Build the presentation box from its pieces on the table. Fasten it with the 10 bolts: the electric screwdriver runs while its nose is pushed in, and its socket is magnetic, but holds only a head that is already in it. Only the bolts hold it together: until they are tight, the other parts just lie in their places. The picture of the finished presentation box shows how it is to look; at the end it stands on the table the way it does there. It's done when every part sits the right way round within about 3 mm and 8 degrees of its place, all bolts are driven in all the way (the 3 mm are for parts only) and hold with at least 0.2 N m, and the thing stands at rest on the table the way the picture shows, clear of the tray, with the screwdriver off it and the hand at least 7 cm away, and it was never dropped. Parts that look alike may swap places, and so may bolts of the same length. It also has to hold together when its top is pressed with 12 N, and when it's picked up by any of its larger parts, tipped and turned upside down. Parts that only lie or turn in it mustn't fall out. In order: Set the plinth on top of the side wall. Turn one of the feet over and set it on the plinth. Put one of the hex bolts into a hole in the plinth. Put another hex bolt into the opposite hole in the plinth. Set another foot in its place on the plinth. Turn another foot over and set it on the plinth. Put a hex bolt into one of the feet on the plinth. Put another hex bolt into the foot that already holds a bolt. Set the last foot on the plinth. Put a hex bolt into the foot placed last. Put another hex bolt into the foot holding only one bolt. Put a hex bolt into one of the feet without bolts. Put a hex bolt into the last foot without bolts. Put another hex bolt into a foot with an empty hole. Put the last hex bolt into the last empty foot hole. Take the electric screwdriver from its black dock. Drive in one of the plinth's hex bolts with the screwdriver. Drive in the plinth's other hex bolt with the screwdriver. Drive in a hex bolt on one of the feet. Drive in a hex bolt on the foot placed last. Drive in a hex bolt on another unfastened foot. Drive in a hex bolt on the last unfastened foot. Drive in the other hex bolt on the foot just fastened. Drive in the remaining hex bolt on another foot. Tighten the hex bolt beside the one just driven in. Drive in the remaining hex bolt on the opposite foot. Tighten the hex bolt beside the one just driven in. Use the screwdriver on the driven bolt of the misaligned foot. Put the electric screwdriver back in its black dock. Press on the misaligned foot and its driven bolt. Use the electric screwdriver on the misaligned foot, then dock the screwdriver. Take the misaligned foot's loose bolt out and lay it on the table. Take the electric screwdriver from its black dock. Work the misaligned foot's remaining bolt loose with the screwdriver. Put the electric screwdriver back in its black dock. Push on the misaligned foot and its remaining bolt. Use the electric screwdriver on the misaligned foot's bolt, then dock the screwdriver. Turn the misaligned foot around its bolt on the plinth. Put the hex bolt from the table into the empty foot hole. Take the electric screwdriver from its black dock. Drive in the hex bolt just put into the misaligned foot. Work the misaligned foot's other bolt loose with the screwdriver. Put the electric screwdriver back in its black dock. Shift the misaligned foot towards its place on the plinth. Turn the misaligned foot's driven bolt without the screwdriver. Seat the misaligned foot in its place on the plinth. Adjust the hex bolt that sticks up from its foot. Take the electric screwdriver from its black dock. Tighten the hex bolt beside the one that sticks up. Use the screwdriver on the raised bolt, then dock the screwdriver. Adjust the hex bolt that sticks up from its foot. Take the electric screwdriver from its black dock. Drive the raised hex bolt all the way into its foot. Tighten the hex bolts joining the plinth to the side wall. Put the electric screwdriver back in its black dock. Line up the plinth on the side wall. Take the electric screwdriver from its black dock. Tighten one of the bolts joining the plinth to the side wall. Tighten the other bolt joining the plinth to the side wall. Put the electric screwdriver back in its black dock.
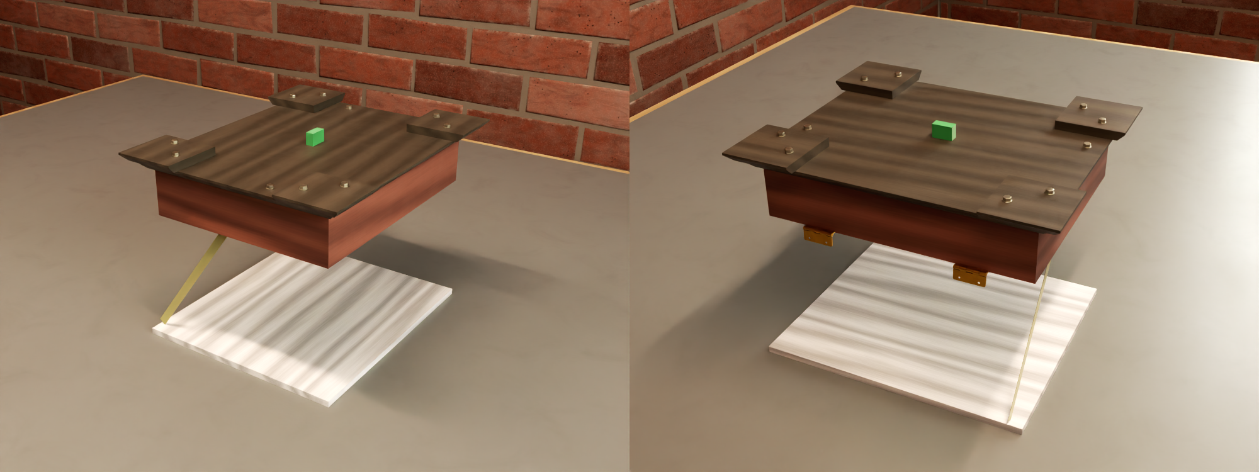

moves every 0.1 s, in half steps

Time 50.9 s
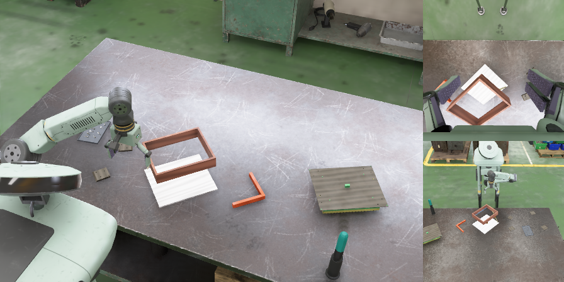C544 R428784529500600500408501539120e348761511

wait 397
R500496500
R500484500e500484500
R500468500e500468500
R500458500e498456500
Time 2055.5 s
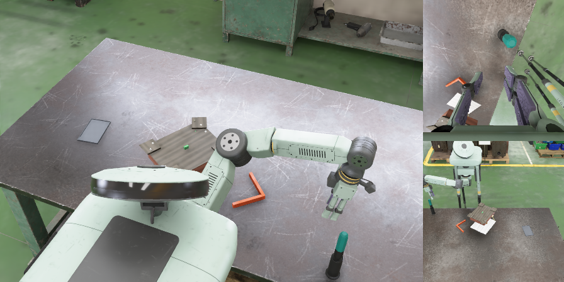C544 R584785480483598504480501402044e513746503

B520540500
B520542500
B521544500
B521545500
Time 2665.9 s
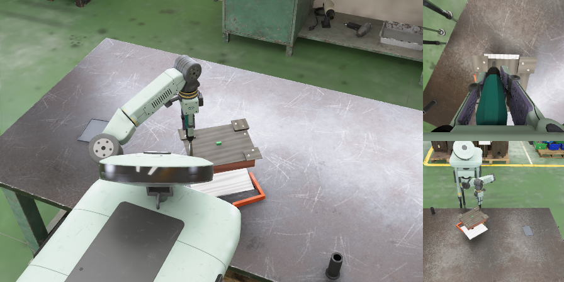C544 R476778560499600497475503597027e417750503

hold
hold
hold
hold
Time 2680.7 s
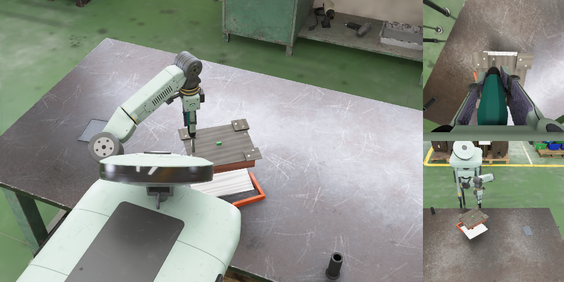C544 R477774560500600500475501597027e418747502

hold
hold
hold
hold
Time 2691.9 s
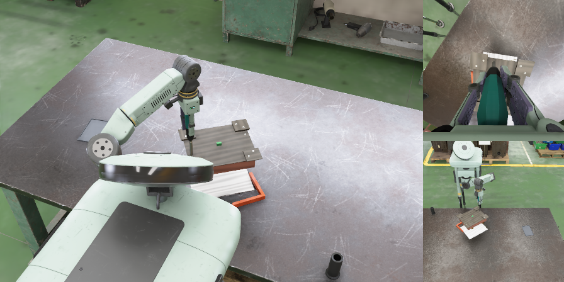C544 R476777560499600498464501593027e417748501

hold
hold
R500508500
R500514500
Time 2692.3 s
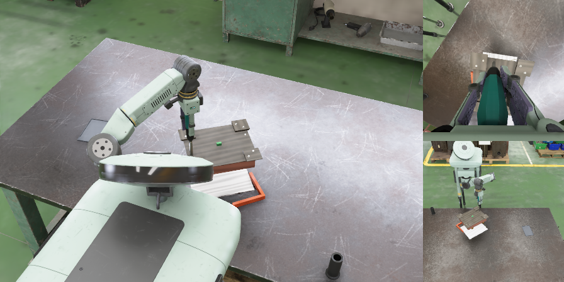C544 R476778560499600498464501593027e417748501

R500516500
hold
hold
hold
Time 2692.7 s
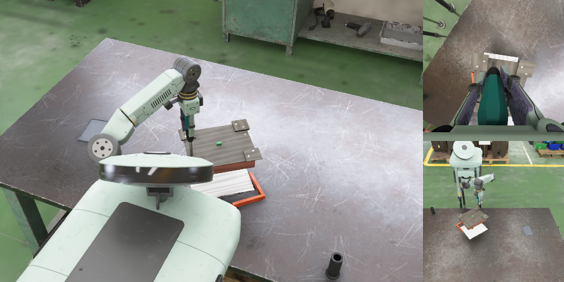C544 R476778560499600497464502593027e417748501

hold
hold
hold
hold
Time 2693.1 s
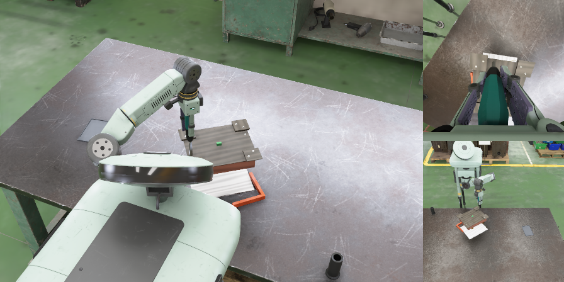C544 R476778560499600499464501593027e417748501

hold
hold
hold
hold
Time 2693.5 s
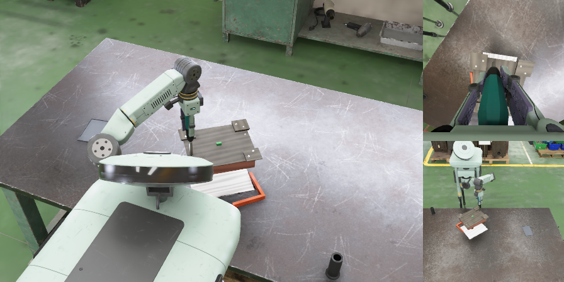C544 R476778560499600499464501593027e417748501

hold
hold
R501510504
hold
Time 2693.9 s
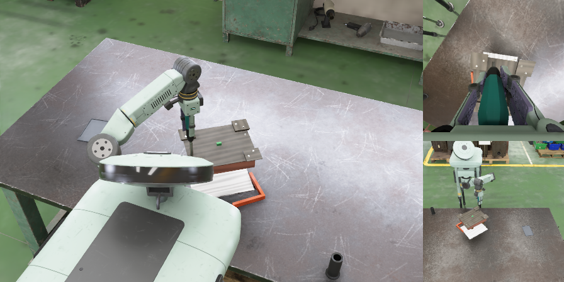C544 R476778560499600498464502593027e416748501

hold
hold
hold
hold
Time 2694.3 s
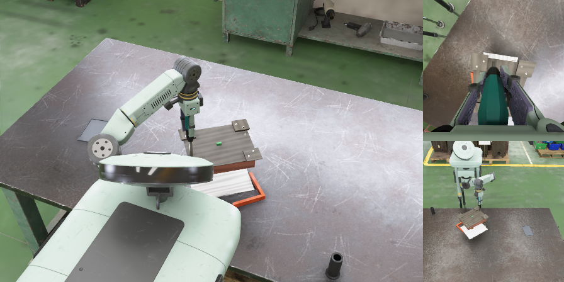C544 R476779560499600498464502593027e417748501

hold
hold
hold
hold
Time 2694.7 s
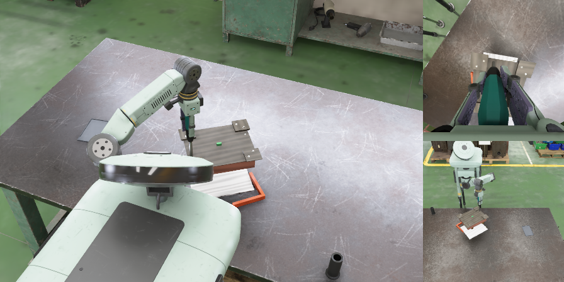C544 R476779560499600498463501593027e417748501

hold
hold
hold
hold
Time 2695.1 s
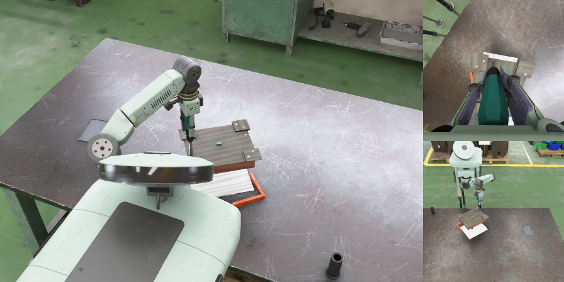C544 R476779560499600498462501593027e416748501

hold
hold
hold
hold
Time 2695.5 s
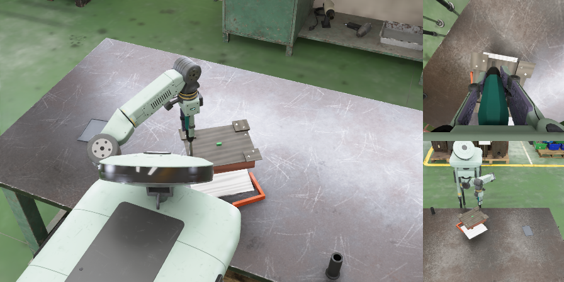C544 R476779560499600498463501593027e416748501

hold
hold
hold
hold
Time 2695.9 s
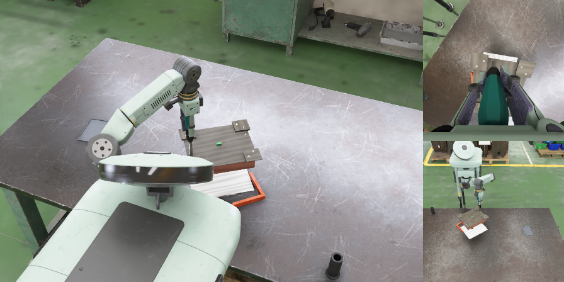C544 R476779560499600498464501593027e416748501

hold
hold
R500502502
R500496502e499506504
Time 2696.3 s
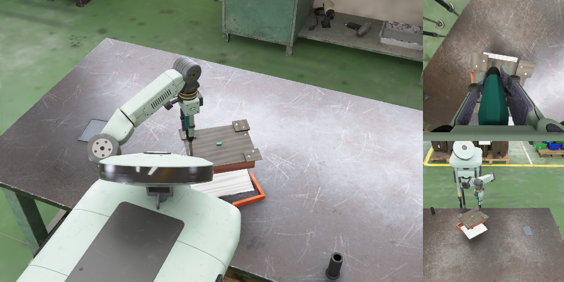C544 R476778560499600498464501593027e417748501

R500490500
R500484500
R504478499
R506476499502500498500
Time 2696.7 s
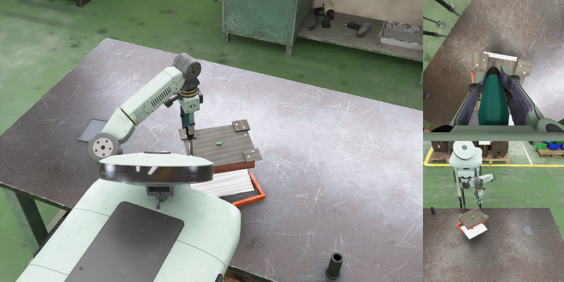C544 R476775560499600498464501593027e417747502

R508484501
R506490501502500498500
R504494501
hold
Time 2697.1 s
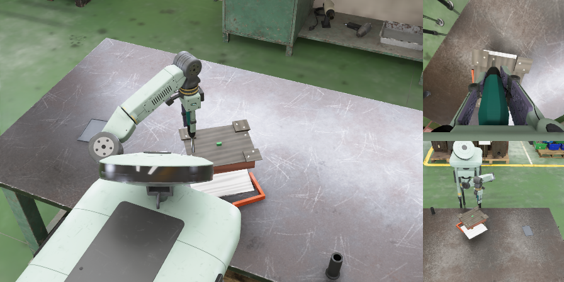C544 R477773560501600499464501593027e418747502

R500498500
hold
hold
hold
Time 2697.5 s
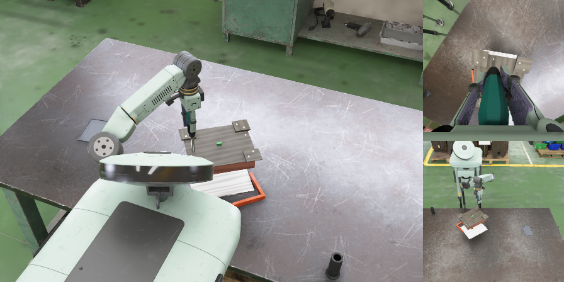C544 R477773560501600499464501593027e418747502

hold
hold
hold
hold
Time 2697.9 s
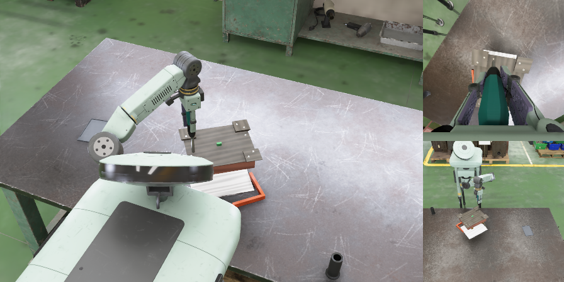C544 R477773560501600499464501593027e418747502

hold
hold
hold
hold
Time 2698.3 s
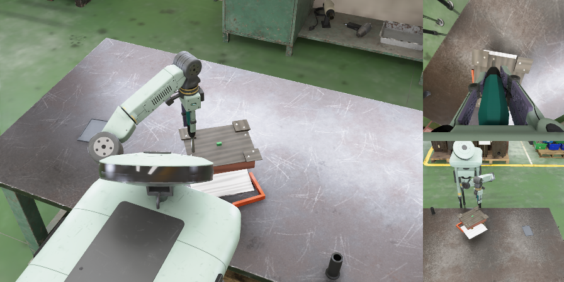C544 R477773560501600499464501593027e418747502

hold
hold
hold
hold
